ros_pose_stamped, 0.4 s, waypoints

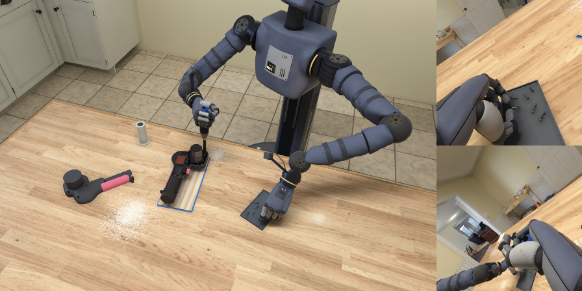R 525 82 266, -34 94 -4, 94 34 8, 0, tips 36 65 102, 21 39 68, 5 37 69, -9 32 68, -21 29 65. L 564 350 18, 14 -15 -98, -95 -31 -9, 3, tips 17 -34 106, 18 -61 108, 6 -43 74, -10 -40 66, -22 -39 59. Base. Camera 1151 725 1016, -49 -52 -70, -73 69 0
right_pose: {position: {x: 0.5248, y: 0.0822, z: 0.2657}, orientation: {x: -0.391, y: -0.607, z: -0.419, w: 0.551}}
right_gripper: {position: 0.0000}
right_thumb: {thumb_x: 0.0358, thumb_y: 0.0652, thumb_z: 0.1019}
right_index: {index_x: 0.0205, index_y: 0.0389, index_z: 0.0679}
right_middle: {middle_x: 0.0054, middle_y: 0.0369, middle_z: 0.0689}
right_ring: {ring_x: -0.0092, ring_y: 0.0322, ring_z: 0.0676}
right_little: {little_x: -0.0214, little_y: 0.0286, little_z: 0.0651}
left_pose: {position: {x: 0.5642, y: 0.3503, z: 0.0177}, orientation: {x: 0.801, y: -0.589, z: 0.104, w: 0.019}}
left_gripper: {position: 0.0033}
left_thumb: {thumb_x: 0.0174, thumb_y: -0.0337, thumb_z: 0.1063}
left_index: {index_x: 0.0181, index_y: -0.0609, index_z: 0.1084}
left_middle: {middle_x: 0.0064, middle_y: -0.0431, middle_z: 0.0736}
left_ring: {ring_x: -0.0097, ring_y: -0.0400, ring_z: 0.0659}
left_little: {little_x: -0.0216, little_y: -0.0389, little_z: 0.0591}
base: {forward: 0.0000, left: 0.0000, turn_left: 0.000}

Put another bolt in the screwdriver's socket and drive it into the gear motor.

right_pose: {position: {x: 0.5247, y: 0.0821, z: 0.2644}, orientation: {x: -0.392, y: -0.610, z: -0.417, w: 0.548}}
right_thumb: {thumb_x: 0.0334, thumb_y: 0.0705, thumb_z: 0.0988}
right_index: {index_x: 0.0201, index_y: 0.0448, index_z: 0.0539}
right_middle: {middle_x: 0.0047, middle_y: 0.0439, middle_z: 0.0528}
right_ring: {ring_x: -0.0093, ring_y: 0.0394, ring_z: 0.0466}
right_little: {little_x: -0.0214, little_y: 0.0396, little_z: 0.0491}
left_pose: {position: {x: 0.5696, y: 0.3508, z: 0.0054}, orientation: {x: 0.724, y: -0.682, z: 0.098, w: 0.033}}
left_thumb: {thumb_x: 0.0174, thumb_y: -0.0338, thumb_z: 0.1063}
left_index: {index_x: 0.0185, index_y: -0.0614, index_z: 0.1083}
left_middle: {middle_x: 0.0064, middle_y: -0.0432, middle_z: 0.0738}
left_ring: {ring_x: -0.0098, ring_y: -0.0400, ring_z: 0.0658}
left_little: {little_x: -0.0215, little_y: -0.0396, little_z: 0.0593}
base: {forward: -0.0002, left: 0.0000, turn_left: 0.000}
